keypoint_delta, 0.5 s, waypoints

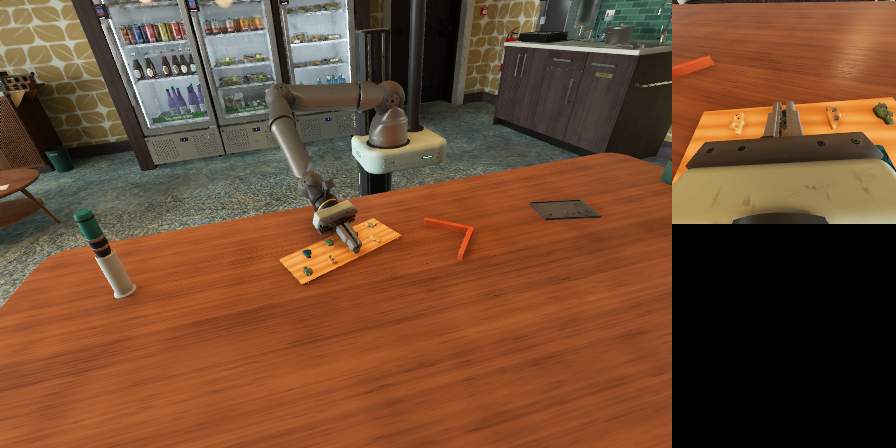R 11 495 697, 50 42 -76, -83 -1 -56, 6. Base. Camera 522, -4 53 85, 100 8 0

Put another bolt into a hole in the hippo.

R499501500515496508490497491 B500500500
